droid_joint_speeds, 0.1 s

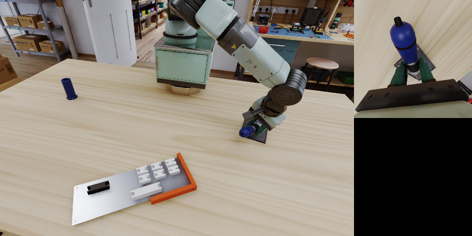R joints -13 78 53 82 -48 65 -64, 330 331 814, -35 -9 -93, -62 -73 30, 32. Camera 897 161 1247, -77 -16 -61, -23 97 3

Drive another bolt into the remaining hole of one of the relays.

[-0.07, 0.00, 0.00, -0.01, -0.01, 0.02, -0.01, 1.00]
